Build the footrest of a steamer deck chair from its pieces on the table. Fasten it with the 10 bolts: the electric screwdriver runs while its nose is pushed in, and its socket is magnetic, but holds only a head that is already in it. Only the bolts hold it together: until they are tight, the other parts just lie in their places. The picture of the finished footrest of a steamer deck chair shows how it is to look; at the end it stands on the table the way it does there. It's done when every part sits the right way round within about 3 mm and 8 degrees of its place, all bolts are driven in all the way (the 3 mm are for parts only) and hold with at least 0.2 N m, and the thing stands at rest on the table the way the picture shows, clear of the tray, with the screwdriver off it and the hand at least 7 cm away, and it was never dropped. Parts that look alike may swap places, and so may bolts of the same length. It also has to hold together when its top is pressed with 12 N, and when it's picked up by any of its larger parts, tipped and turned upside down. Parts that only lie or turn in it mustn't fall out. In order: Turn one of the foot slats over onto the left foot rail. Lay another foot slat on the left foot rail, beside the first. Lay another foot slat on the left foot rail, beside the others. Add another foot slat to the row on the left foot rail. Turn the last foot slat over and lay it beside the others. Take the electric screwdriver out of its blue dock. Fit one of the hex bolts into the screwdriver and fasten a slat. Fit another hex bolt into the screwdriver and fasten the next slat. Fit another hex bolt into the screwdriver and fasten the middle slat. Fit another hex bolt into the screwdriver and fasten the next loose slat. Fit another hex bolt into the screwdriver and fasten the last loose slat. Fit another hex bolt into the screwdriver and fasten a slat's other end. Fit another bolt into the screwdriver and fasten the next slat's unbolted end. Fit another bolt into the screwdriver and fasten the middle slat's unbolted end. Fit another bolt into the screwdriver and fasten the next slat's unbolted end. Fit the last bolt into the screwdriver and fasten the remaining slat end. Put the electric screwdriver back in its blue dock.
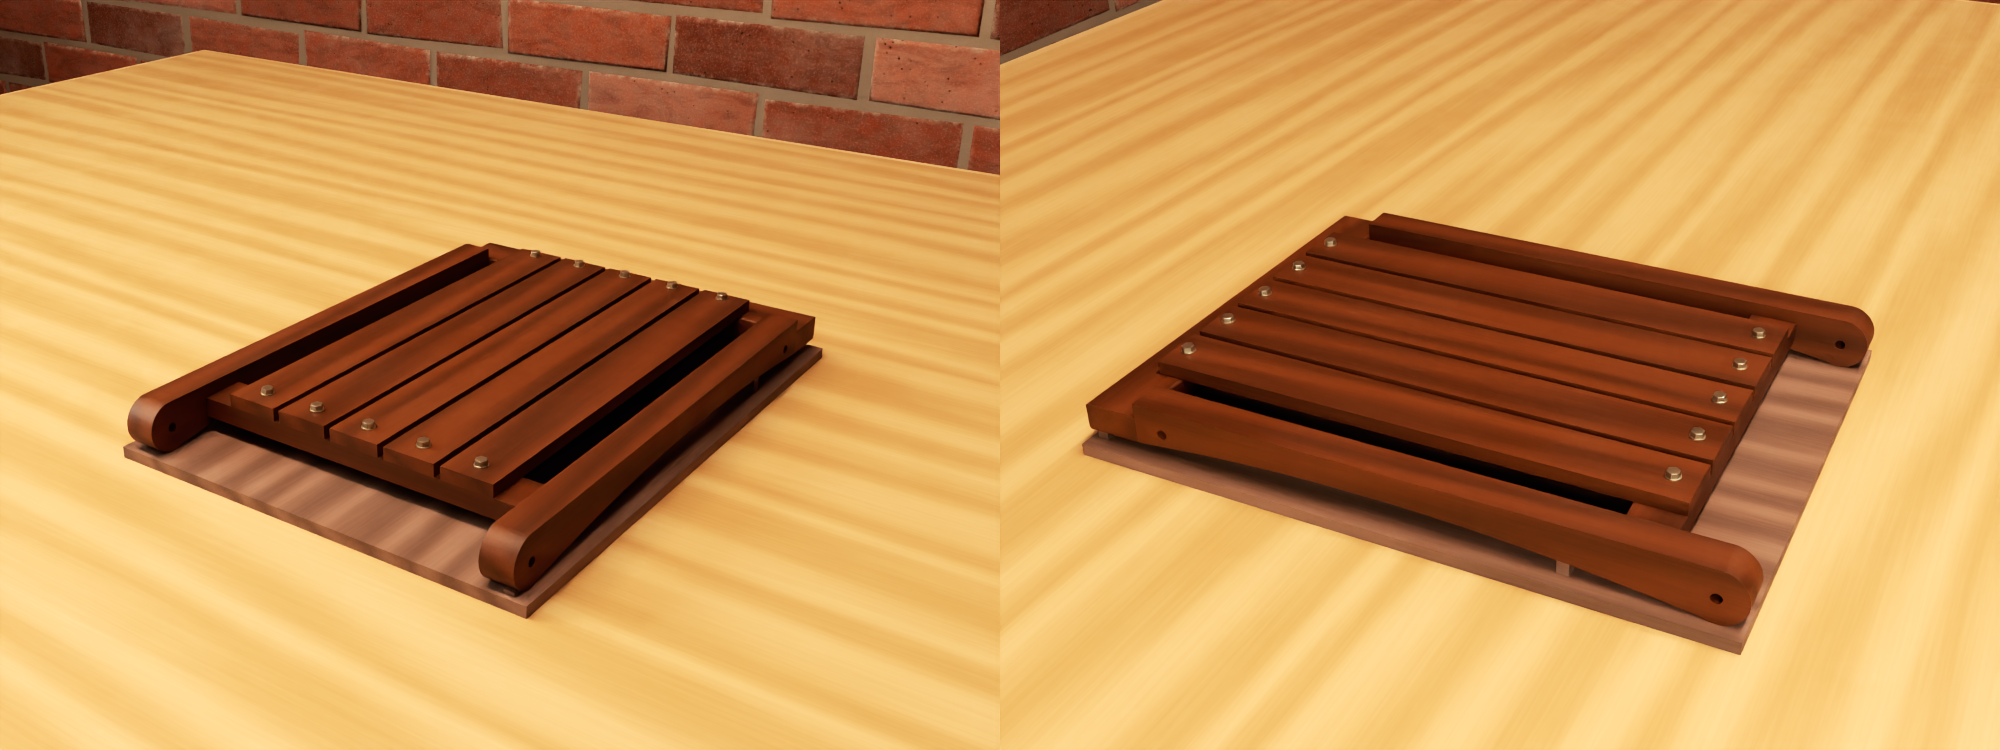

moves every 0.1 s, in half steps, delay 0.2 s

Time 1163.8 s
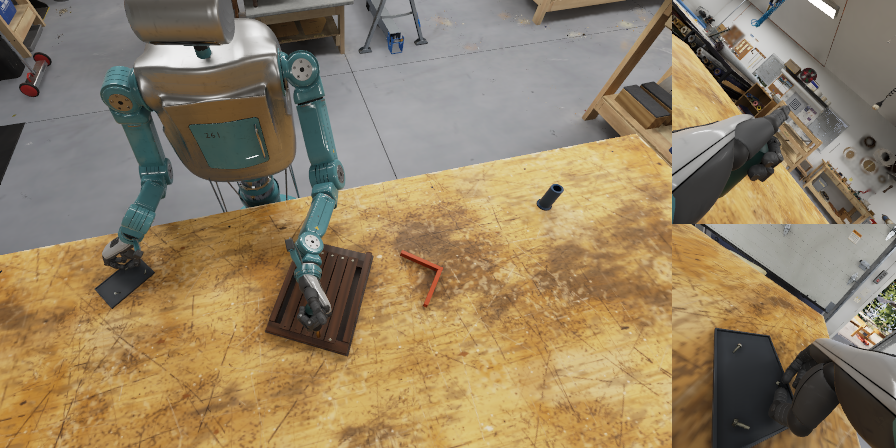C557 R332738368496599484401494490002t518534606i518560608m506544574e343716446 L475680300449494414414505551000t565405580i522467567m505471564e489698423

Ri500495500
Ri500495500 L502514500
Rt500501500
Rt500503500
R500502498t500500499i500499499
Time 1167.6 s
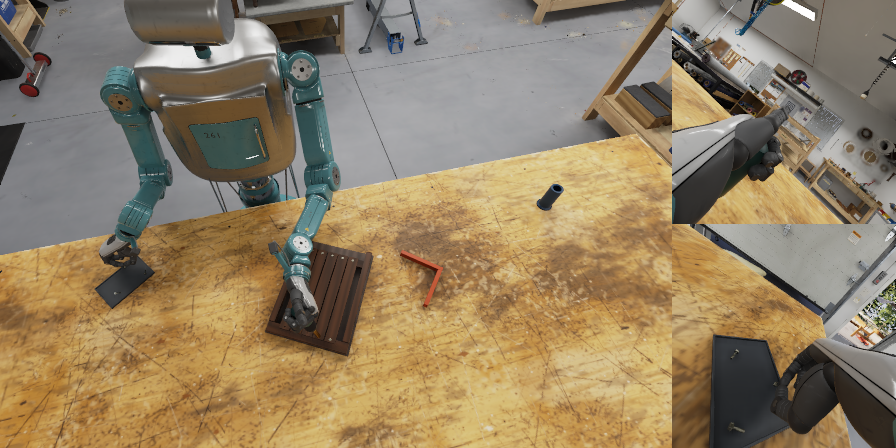C557 R332735368496599484401495490000t518538606i519551608m506544569e343715445 L464683299449507414417522551000t565405580i522467567m505471564e484698421

L466512498501500482500
L486498500
L496492501
hold
L498498500
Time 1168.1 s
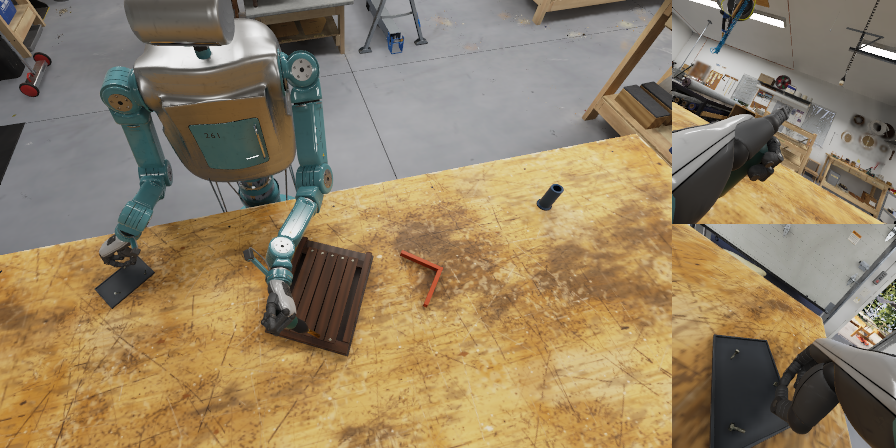C557 R333735368496599484401495490000t518538606i519551608m506544569e343716445 L455686299451517415422535552000t565405580i522467567m505471564e480698420

hold
hold
hold
hold
hold
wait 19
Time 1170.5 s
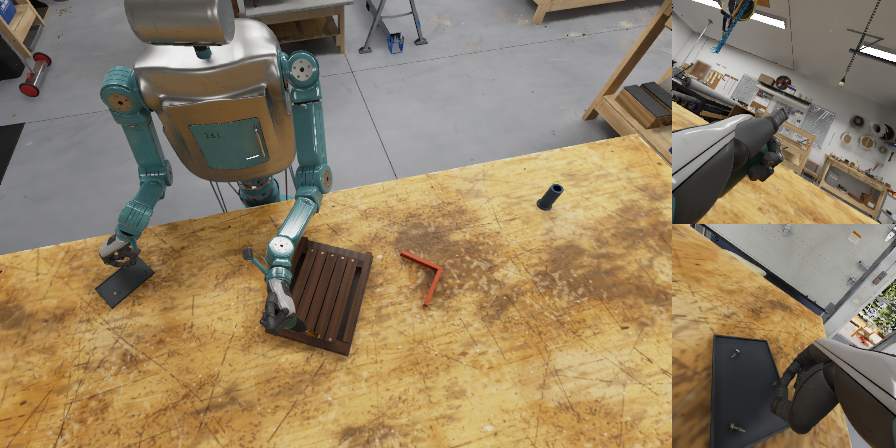C557 R332735368496599484401495490000t518538606i519551608m506544569e343716445 L455686299451516415422535552000t565405580i522467567m505471564e479698420

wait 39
R500498500 L498496500
R500494500 L496488499
R502488498498498498500 L492478501e511492494
R508484499497496495500 L485470504502502500500
R514480498493492493500 L478466511502506502500
R521478497492490489500 L470466519503510505500
R527476494488486484500 L467468525505512507500
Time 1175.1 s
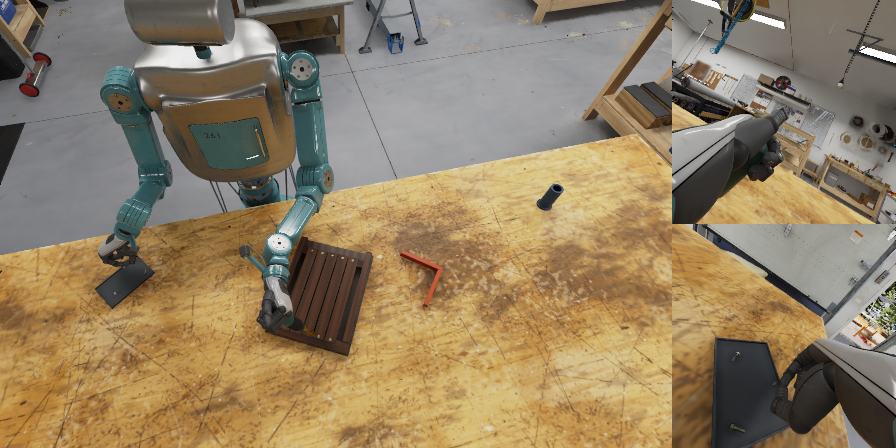C557 R334732368499598482401497488000t518538606i519551608m506544569e344715445 L453681299450516415422534552000t565405580i522467567m505471564e481697419

R534478493485482481500 L465470527505514509500
R536480492483480479500 L467472529505514509500e524496502
R536482492483480479500e491500521 L465474531505516509500
R536484492481480479500e474498520 L465476529505516509500
R534484491482480477500e467496519 L463476528503516509500
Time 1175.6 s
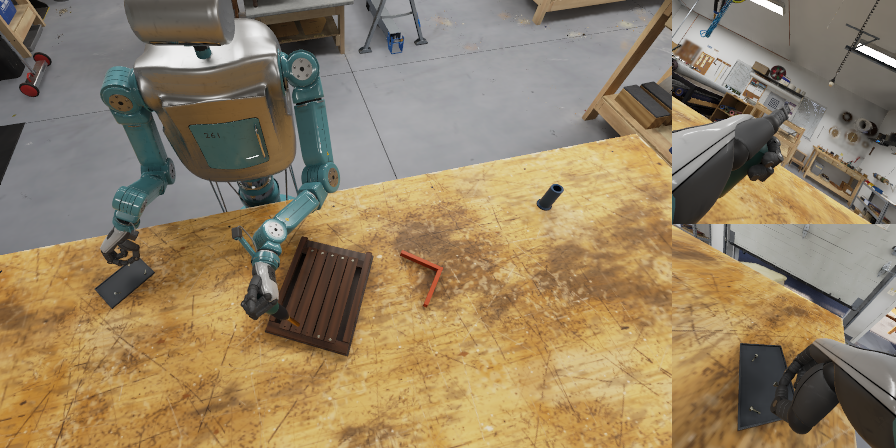C557 R343726365518594472404510472000t518538606i519551608m506544569e344716449 L444673306439513422426526562000t565405580i522467567m505471564e486697420

R536484492484480477500e463494518 L463476528503514509500
R538484492482480477500e468492521 L463474528503514509500
R538486492482480477500 L461476526503514507500
R536486492482482477500 L461478526503514507500e509494493
R536486490482482477500 L459478528503516507500
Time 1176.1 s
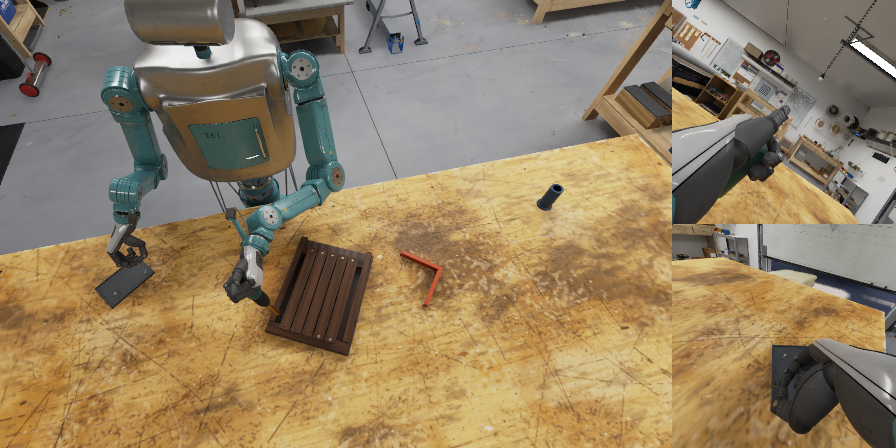C557 R353722363542582462414522453000t518539606i519551608m506544569e337715454 L434667314428509431433519572000t565405580i522467567m505471564e488696420

R536486490480482476500 L459478528503516507500
R538488490480482476500 L459478528503514507500
R536490490480482476500 L459480526503514505500
R536490490480482476500 L459480526501514504500e499492494
R536492490482484477500 L457480525501514504500
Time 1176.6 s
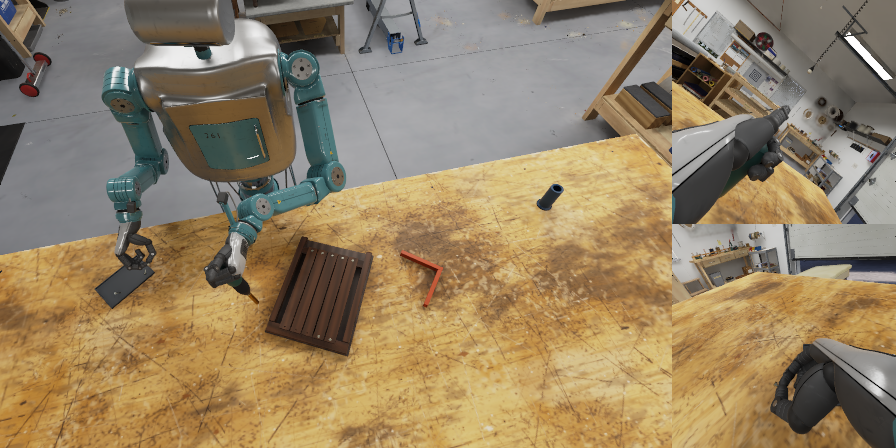C557 R364718360564564458429528435000t518539606i519551608m506544569e337714460 L422661322419505441442512581000t565405580i522467567m505471564e488695419

R538492490480484476500 L457480525501514504500e495494493
R538492488480484476500 L457482525501514504500e495494491
R538492488480484476500 L457484525503514505500
R538492488478484476500 L458484523503512505500
R538494488477484478500 L458484523502512502500e491492490
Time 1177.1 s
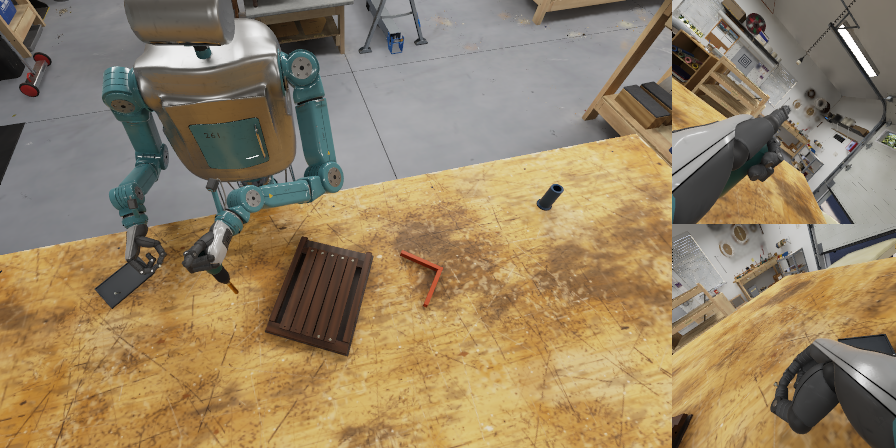C557 R375714356582541459446528420000t518539606i519551608m506544569e335713463 L411656329412501452452509587000t565405580i522467567m505471564e486694418

R538496488477486478500 L455482525500514502500
R539496486478486476500 L456482523502514502500
R539494486477486478500 L458484523502514502500e487490490
R538494488477484478500 L456486523502512502500e487490490
R542492489475484478500 L456486523502512502500
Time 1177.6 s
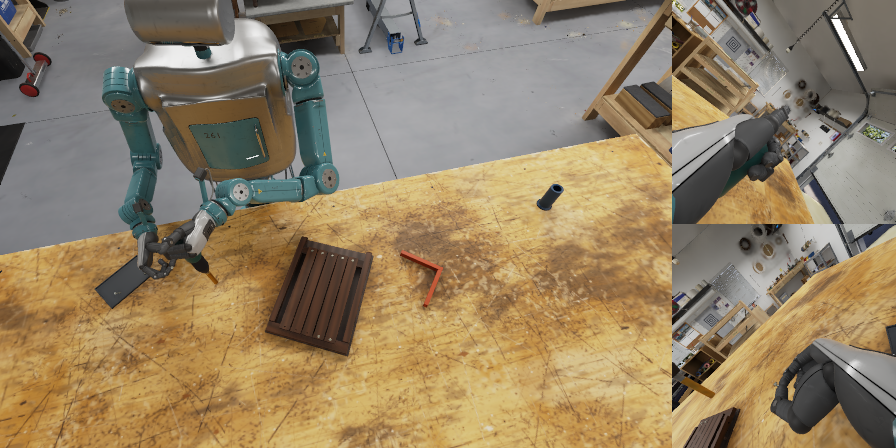C557 R386712353593515466464520409000t518539606i519551608m506544569e328712460 L399652336407498463463506593000t565405580i522467567m505471564e482693415

R541496486477486478500 L454486521502512500500
R531500485481490483500e415432379 L456488519500512500500
R518502487482492485500 L463492518500510500500
R526492492482490485500 L469494517502510500500
R526488492484490487500 L475498514502508500500
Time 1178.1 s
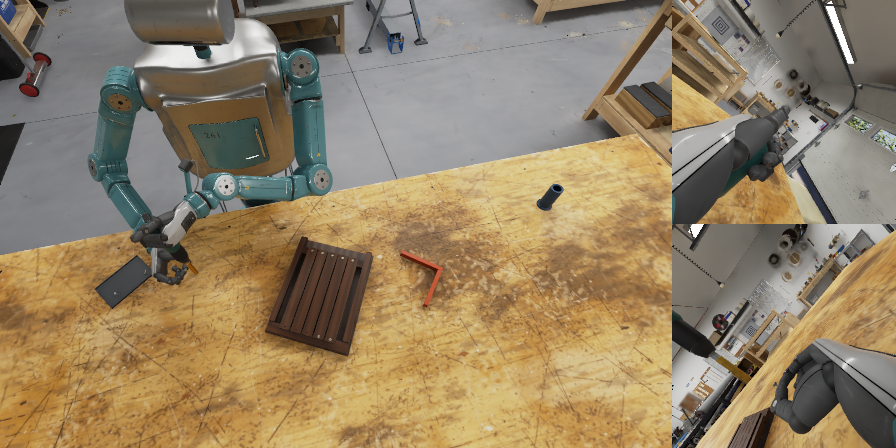C557 R396710350597492477477505403000t518539606i519551608m506544569e309699434 L387649342404496473473505596000t565405580i522467567m505471564e477691413

R523486496487492490500 L483502507
R517486497491494492500 L491504505e500500500
R508488499497496495500
R502490498
hold
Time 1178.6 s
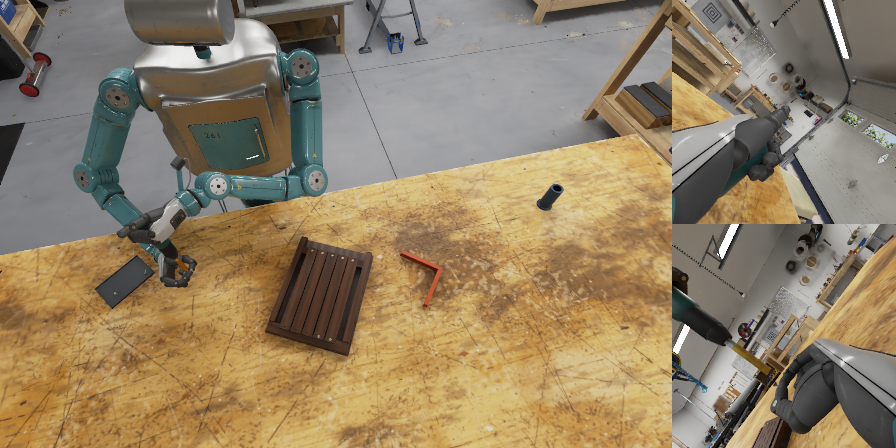C557 R401707348597480485484495401000t518539606i519551608m506544569e311697426 L382649345403495477477504597000t565405580i522467567m505471564e475691413

hold
hold
hold
R500500500
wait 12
Ri500498499
hold
hold
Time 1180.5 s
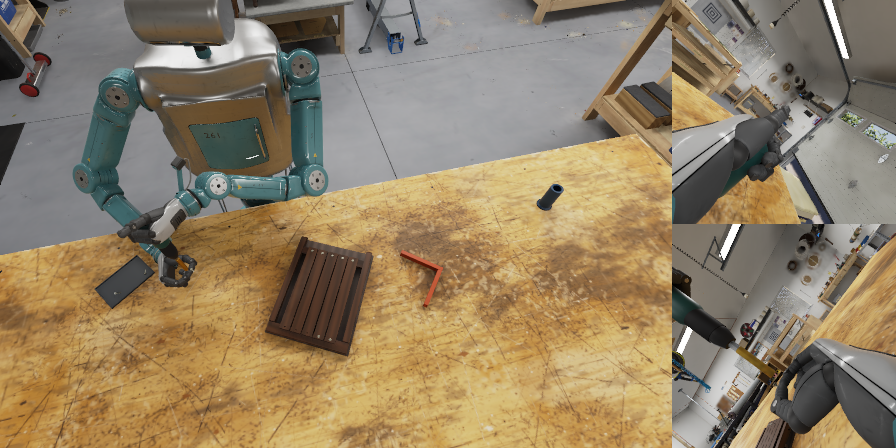C557 R401706348597480486484496401000t518539606i519551608m506544569e311697426 L382649345403495477477504597000t565405580i522467567m505471564e475691413

hold
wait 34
R500500500500504500500t500503499i501497498
R496498499500514500500t500505498i501495497m500500499
R492494499500524500500t500506497i501494496m500500497
R490494498500528500500
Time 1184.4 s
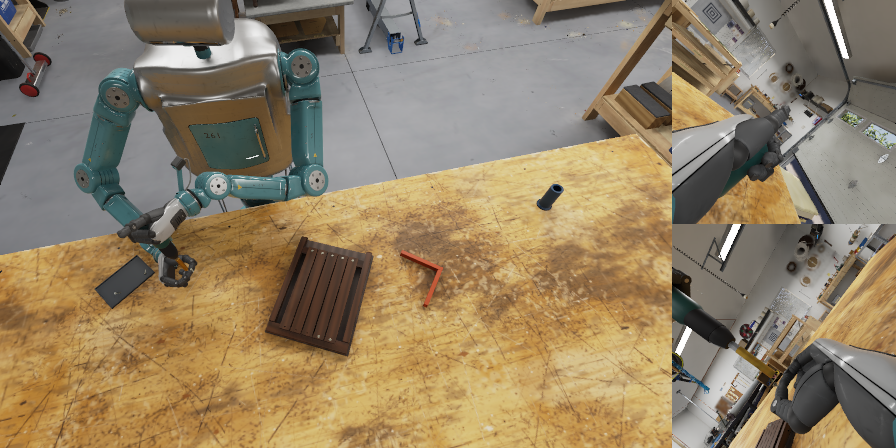C557 R401706348596480481480496402000t518539607i519551608m506544569e312699428 L382649345403495477477503597000t565405580i522467567m505471564e475691413

R490494498500524500500t501506497i501496498m500500497
R494498499500514500500m500500497
hold
Rm500501498
hold
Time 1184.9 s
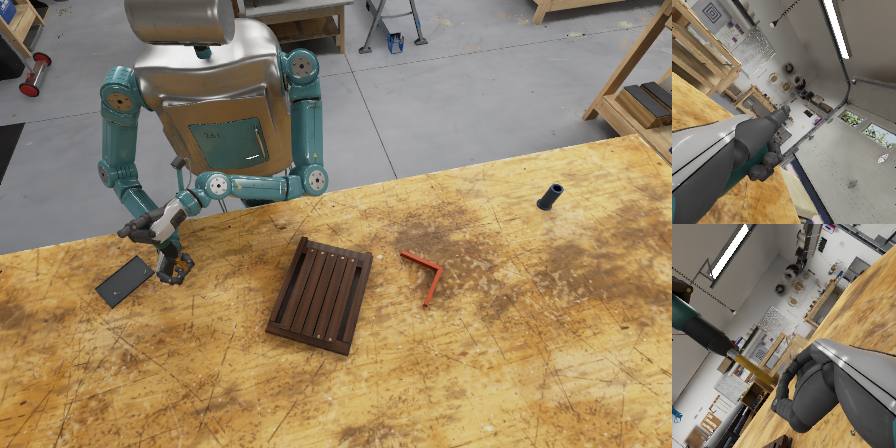C557 R399705347592480466465496407000t518540606i520550607m506544564e318706439 L382649345403495477477504597000t565405580i522467567m505471564e476691413

hold
hold
hold
hold
hold
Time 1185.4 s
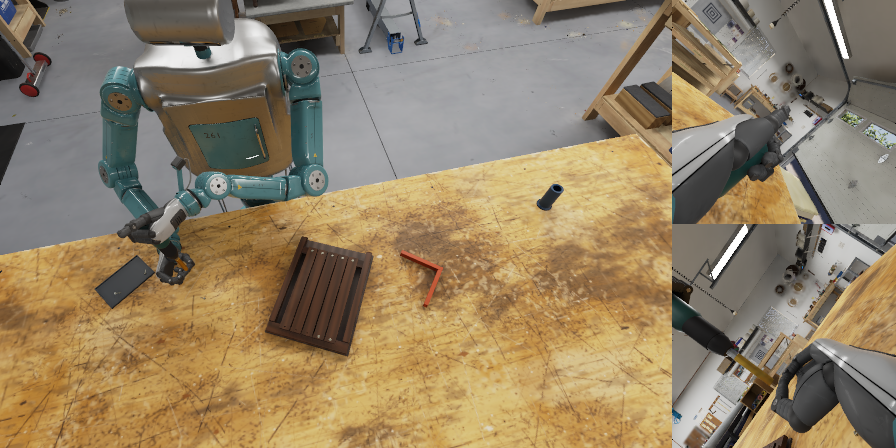C557 R399705347592480466465496407000t518540606i520550607m506545563e318706439 L382649345403495477477504597000t565405580i522467567m505471564e475691413

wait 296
R496502501 L500494500
R491504503 L502488498
R487508504502500502500 L509484497500498498500
R485510506503498507500 L517488495500494498500
R485510506504494511500t500503498i500499498m500500502 L525496494500490500500
R487510504506492515500t500498499i499505500m500500506 L530504493500486500500
